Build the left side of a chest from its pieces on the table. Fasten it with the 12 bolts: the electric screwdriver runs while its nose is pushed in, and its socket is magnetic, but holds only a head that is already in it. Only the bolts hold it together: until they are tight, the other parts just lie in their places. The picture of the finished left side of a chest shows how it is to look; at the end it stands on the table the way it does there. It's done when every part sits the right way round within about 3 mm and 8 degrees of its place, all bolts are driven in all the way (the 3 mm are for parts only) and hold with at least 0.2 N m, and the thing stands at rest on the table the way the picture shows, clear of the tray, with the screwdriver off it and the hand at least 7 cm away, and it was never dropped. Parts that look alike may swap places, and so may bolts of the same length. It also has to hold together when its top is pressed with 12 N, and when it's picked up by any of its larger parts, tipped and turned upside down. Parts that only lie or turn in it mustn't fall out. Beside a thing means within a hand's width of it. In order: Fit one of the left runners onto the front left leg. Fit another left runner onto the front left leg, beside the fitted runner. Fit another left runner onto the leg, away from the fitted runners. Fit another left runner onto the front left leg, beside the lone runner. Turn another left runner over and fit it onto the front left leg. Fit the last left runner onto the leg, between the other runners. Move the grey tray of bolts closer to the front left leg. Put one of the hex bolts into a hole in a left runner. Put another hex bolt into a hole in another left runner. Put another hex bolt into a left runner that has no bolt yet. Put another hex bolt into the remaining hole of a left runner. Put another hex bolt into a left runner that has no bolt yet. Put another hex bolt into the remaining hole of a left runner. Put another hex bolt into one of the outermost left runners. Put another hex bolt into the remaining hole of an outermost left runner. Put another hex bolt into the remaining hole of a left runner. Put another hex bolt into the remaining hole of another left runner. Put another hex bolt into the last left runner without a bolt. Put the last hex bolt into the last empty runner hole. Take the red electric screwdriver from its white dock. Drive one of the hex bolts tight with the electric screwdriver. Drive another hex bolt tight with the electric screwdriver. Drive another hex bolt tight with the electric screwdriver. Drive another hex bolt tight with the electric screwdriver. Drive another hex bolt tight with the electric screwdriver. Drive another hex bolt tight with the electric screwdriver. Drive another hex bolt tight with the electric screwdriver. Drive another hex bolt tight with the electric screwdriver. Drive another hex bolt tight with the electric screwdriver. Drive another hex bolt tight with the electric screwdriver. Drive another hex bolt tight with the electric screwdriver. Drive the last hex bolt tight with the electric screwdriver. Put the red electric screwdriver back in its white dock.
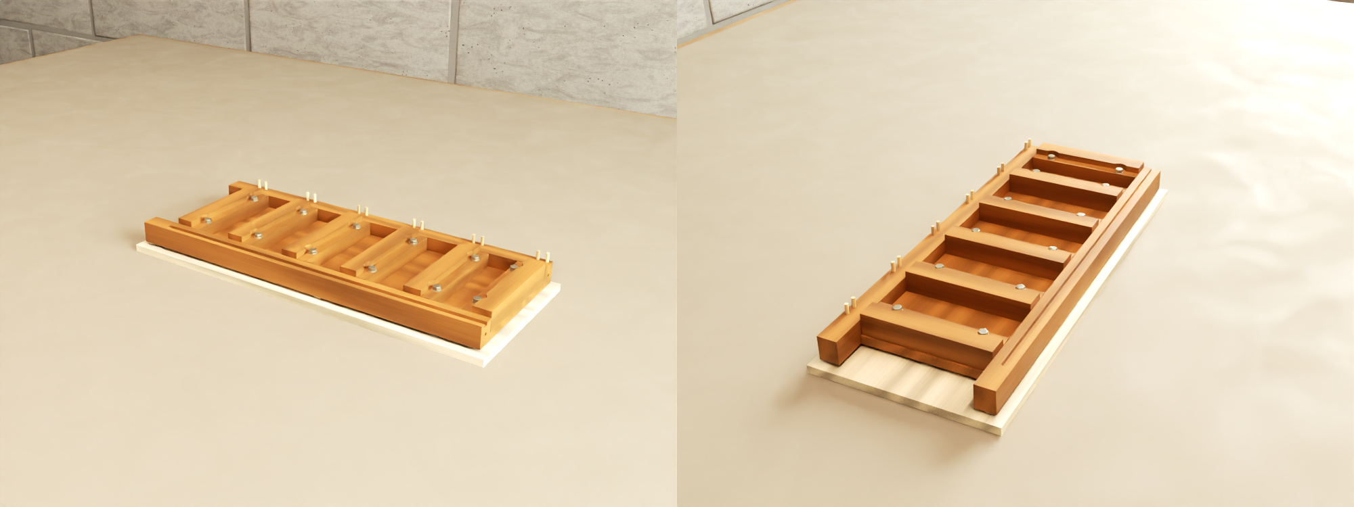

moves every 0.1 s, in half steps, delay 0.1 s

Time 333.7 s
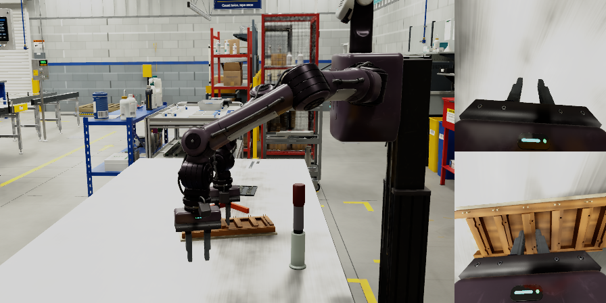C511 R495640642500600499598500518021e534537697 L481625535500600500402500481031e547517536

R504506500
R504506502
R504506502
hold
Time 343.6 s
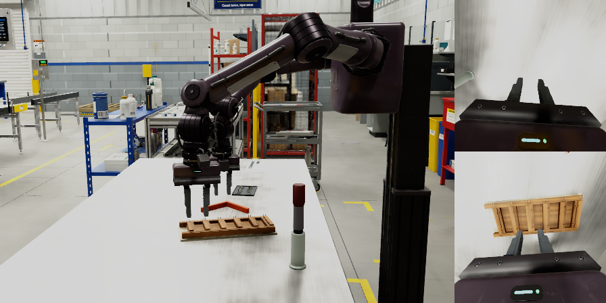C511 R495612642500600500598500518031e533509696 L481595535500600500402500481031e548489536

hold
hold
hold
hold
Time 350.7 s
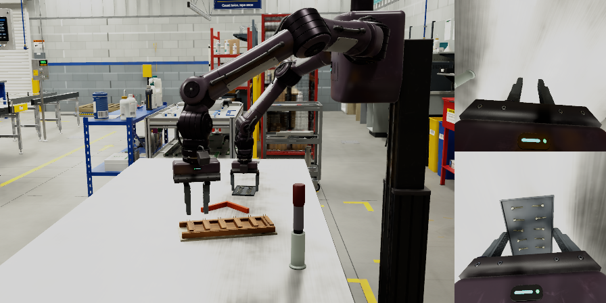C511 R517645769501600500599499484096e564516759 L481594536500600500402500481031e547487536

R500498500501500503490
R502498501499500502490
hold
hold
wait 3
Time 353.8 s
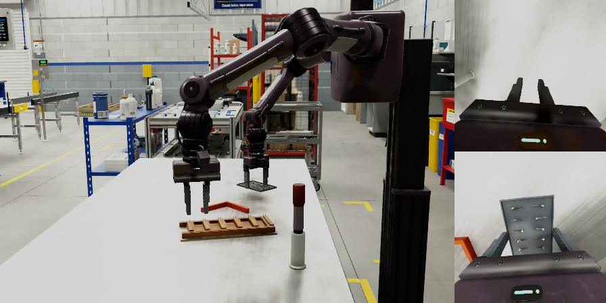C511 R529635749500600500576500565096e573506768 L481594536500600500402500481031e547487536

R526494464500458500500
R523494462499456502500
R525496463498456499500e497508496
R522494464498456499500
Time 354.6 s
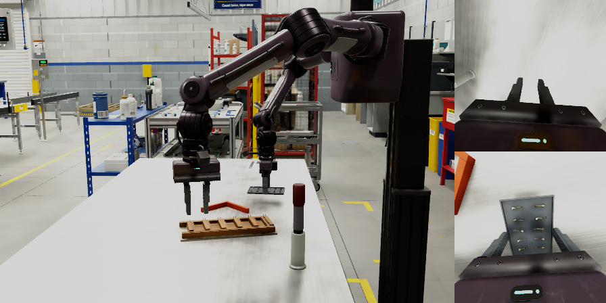C511 R539635733500600500513500599096e573508768 L481594536500600500402500481031e547487536

R524500465500456500500
R524500465499458502500e493514492
R522500464499458502500
R524502465498458499500
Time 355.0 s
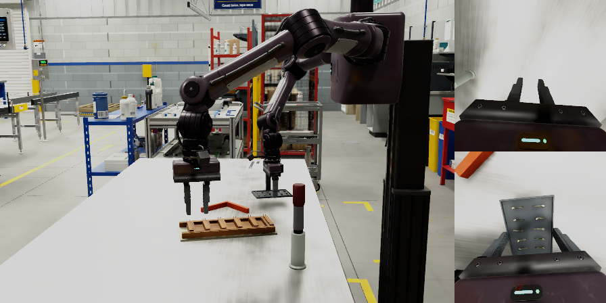C511 R544637725500600500479500598096e572510767 L481594536500600500402500481031e547487536

R521504466498458499500e489516486
R517506470500464500500
R515512478500472500500e491520487
R515516483500478500500
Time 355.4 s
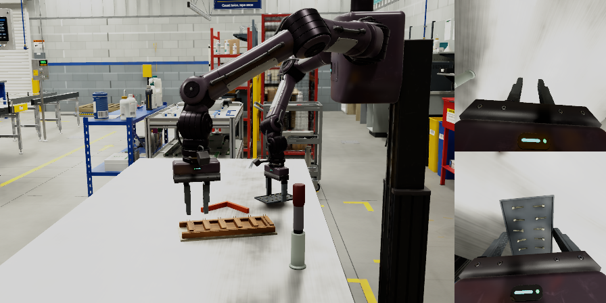C511 R547639718500600500451500587096e569513764 L481594536500600500402500481031e547487536

R512516490500486500500
R505514494500494500500
R504508497500498500500
R503508499499498502514
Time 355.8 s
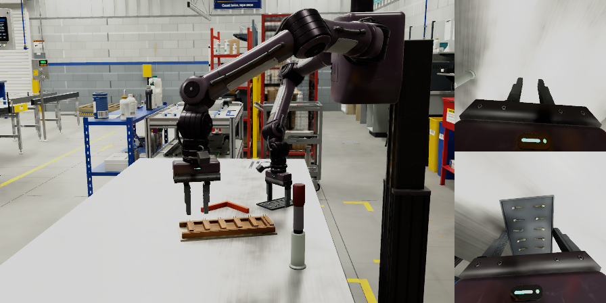C511 R549644715501600500443500582096e568517762 L481594536500600500402500481031e547487536

hold
R502500501500500500500
hold
hold
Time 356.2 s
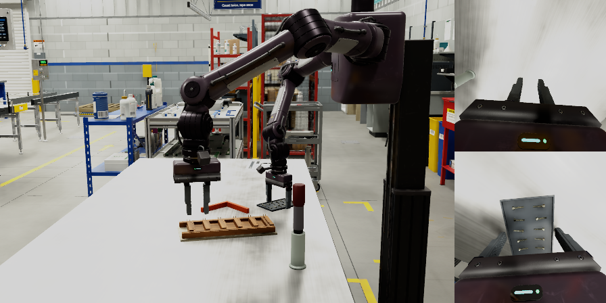C511 R549645715500600500442500582110e567517761 L481594536500600500402500481031e547487536

hold
hold
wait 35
R502498501
R502494501
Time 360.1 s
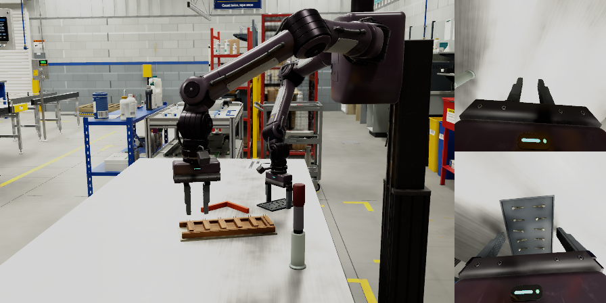C511 R549645715500600500442500582110e567517761 L481594536500600500402500481031e547487536

R502490501
R504486502
R502482501500504500500
R500480500498510499500
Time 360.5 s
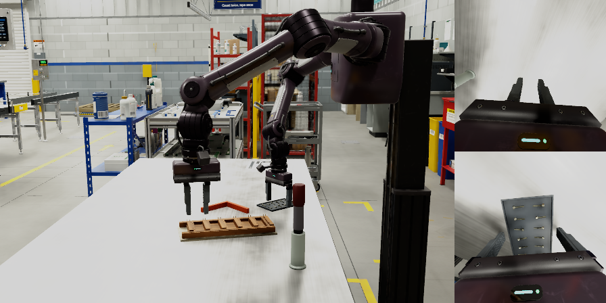C511 R549643715500600500442500582110e568516762 L481594536500600500402500481031e547487536

R499482502496518498500
R497486501495528496500
R496490503496540494500
R495494502495552493500
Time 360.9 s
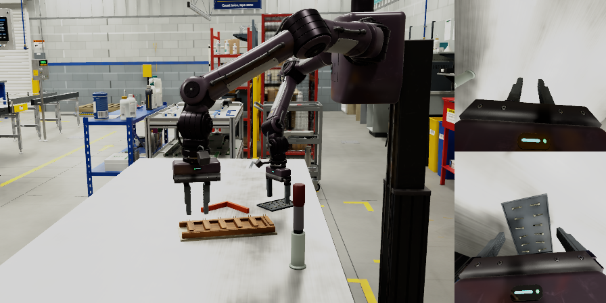C511 R549639715502600497454503589110e570515764 L481594536500600500402500481031e547487536

R496498500493558492500
R495500502494560490500
R493498501494562490460
R495498502495562488460
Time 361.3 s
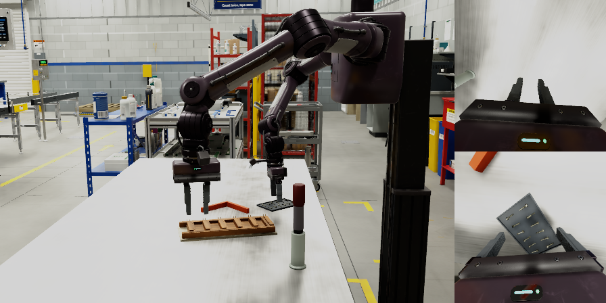C511 R547639715505600492490508599110e573516765 L481594536500600500402500481031e547487536

R494500504495562487460e499504497
R493500501496562485500
R491498500496560485500
R494498499497560483460
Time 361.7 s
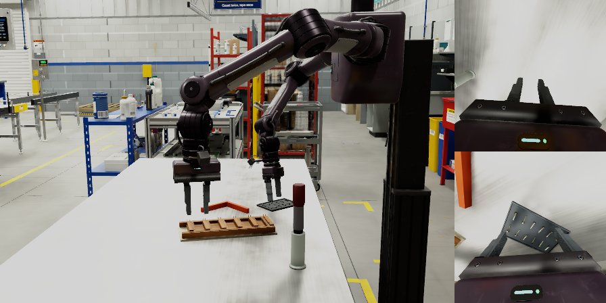C511 R545639716510598484544510589095e574517766 L481594536500600500402500481031e547487536

R495498502500560482460
R495500502500560482460
R495500502499560479460
R493498501500560478461
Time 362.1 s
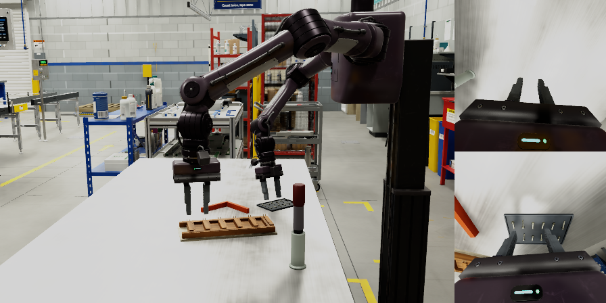C511 R543639716514596477581503559051e575519765 L481594536500600500402500481031e547487536

R493496501502558479500
R493498501502558479500
R493498501502558477500
R493498501502558474500e488510488
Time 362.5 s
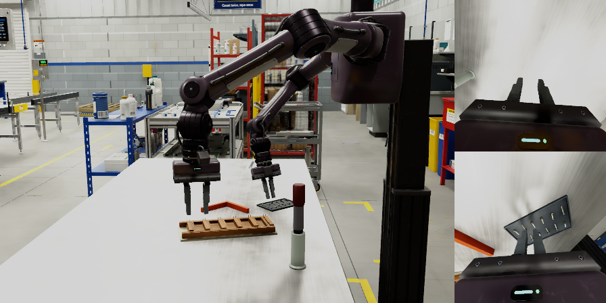C511 R542638716517594471597489523012e576521764 L481594536500600500402500481031e547487536

R492498503502558472500
R492498503505556471500
R495498502505556471500
R496496500505556471500
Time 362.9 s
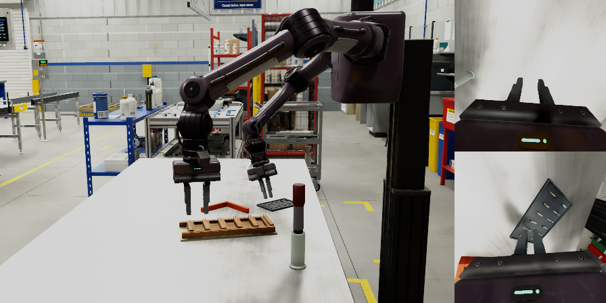C511 R539638716522590463591467474012e574524762 L481594536500600500402500481031e547487536

R496496500506554470500
R493498501507554468500
R493498501507554468500
R493498501508552466500
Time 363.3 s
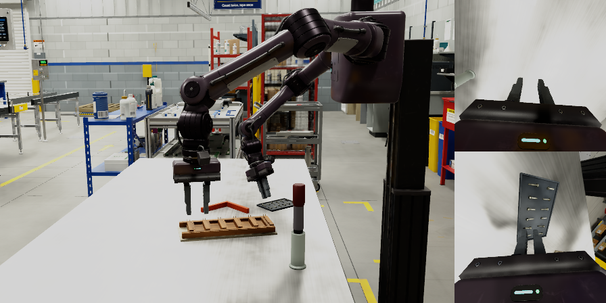C511 R538638716525587457566452442012e573527759 L481594536500600500402500481031e547487536

R493498501508552466500
R493496501510552465500
R495496502511550463500
R496496500509550462500
